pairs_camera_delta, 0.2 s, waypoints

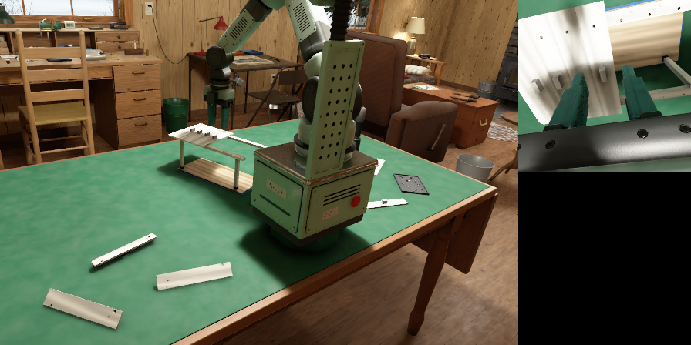R -140 -168 1379, -7 90 43, 84 29 -46, 42. Camera 1392, 8 -90 -42

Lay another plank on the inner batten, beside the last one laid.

position x=+19 y=+4 z=-3
